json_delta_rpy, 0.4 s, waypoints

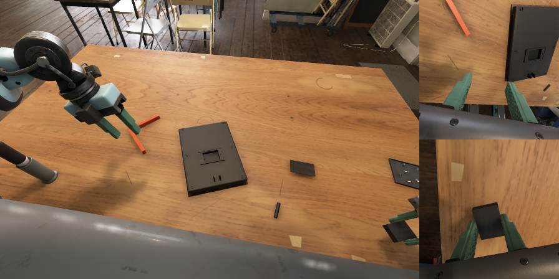R 325 -436 83, -1 5 -100, 94 33 1, 37. L 433 273 190, 0 -32 -95, 12 -94 32, 54. Base. Head 9 54. Camera 181 11 553, 58 9 -81, 16 -99 0

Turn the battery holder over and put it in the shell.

{"right": {"position": {"x": 35.7, "y": 99.0, "z": 48.2}, "rotation": {"roll": 22.0, "pitch": 6.1, "yaw": -11.4}, "grip": 0.00}, "left": {"position": {"x": 8.1, "y": -57.1, "z": 14.1}, "rotation": {"roll": -22.9, "pitch": 4.9, "yaw": 5.5}, "grip": 0.58}, "base": {"forward": 0.2, "left": 0.2, "turn_left": 0.0}}
